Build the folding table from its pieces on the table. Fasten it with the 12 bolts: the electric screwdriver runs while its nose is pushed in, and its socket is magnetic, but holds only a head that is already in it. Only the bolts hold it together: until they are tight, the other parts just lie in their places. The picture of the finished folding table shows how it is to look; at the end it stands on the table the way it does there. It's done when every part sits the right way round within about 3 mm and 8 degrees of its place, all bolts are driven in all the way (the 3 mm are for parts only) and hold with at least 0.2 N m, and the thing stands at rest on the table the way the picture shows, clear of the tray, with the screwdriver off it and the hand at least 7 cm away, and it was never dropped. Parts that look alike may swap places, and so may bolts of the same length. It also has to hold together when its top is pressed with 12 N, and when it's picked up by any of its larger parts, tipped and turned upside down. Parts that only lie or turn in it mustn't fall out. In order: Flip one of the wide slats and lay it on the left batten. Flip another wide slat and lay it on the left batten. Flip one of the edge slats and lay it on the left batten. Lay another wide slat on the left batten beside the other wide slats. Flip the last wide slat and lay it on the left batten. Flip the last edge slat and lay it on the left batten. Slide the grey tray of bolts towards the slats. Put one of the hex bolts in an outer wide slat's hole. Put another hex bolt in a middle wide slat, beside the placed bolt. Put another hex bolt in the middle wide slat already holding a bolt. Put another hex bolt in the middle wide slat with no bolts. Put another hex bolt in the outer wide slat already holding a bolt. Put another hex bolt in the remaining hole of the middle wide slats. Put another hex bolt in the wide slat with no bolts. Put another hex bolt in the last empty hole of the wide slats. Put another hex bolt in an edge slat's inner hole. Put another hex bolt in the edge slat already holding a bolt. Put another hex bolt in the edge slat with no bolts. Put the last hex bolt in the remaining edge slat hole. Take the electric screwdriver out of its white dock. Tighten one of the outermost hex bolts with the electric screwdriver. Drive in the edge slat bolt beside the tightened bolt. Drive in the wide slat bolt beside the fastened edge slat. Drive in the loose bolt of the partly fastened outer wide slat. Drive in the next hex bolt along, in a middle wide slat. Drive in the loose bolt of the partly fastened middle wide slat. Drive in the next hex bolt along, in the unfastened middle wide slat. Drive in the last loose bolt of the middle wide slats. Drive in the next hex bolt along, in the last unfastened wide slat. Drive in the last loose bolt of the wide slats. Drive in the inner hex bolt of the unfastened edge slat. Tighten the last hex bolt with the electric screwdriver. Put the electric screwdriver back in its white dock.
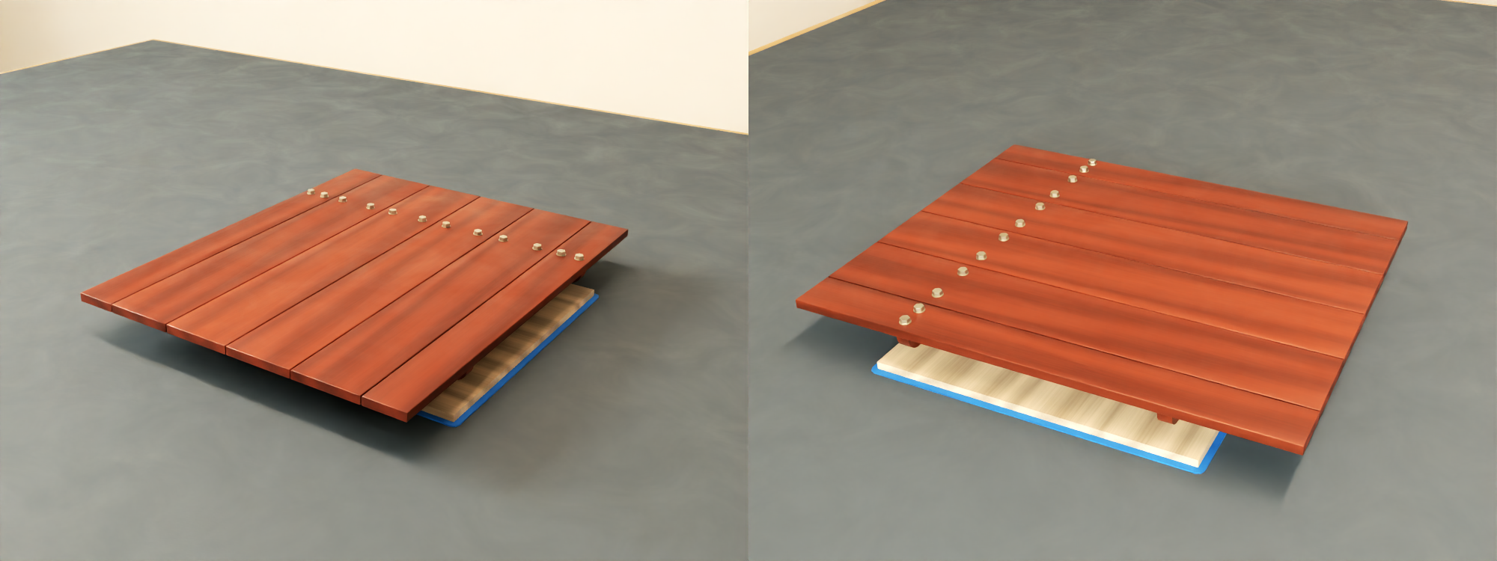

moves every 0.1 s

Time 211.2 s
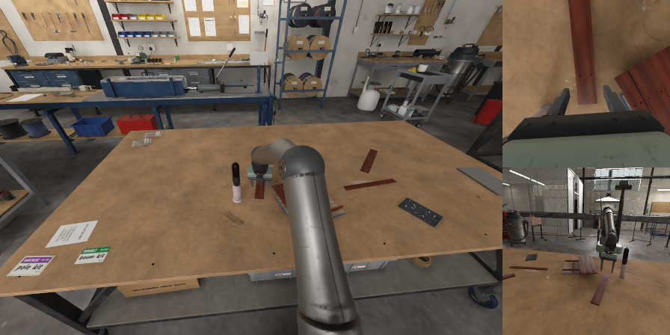C536 R511657431504597522599499486064e529565338

R500501507479501503500
R500503504486500502500
R500503502493500501500
hold
R500501500
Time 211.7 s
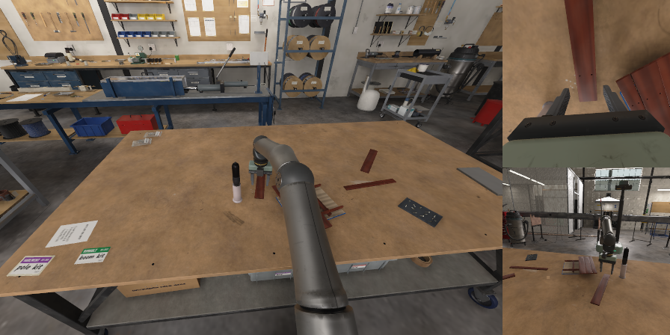C536 R511658434501600499599499486064e529582347

hold
hold
hold
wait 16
R500500500500500500520
R500494501505500499500
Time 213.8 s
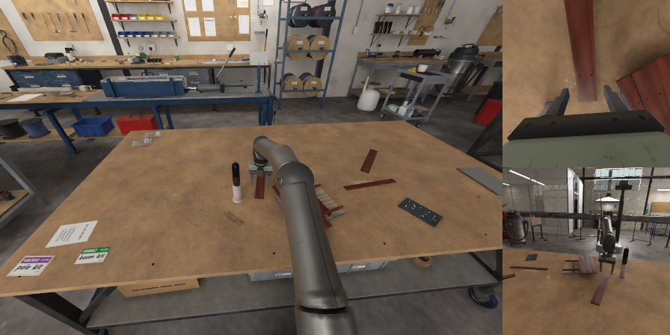C536 R511658434501600500599499486081e529582347

R500487502510500499500
R500479503516500498500
R501476505520500498500
R500477504518500498500
R501484503512500499500
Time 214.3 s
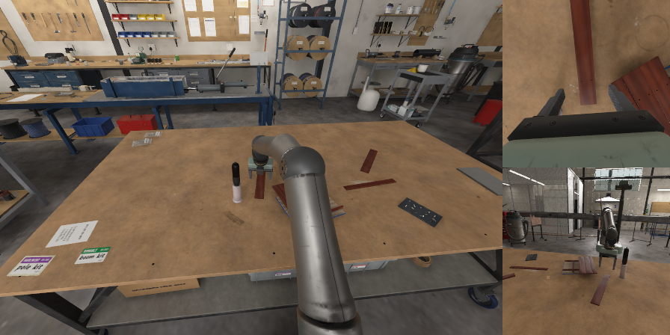C536 R512648435504597526599500486084e528563336

R500493502507500499500
R500499501
hold
hold
hold
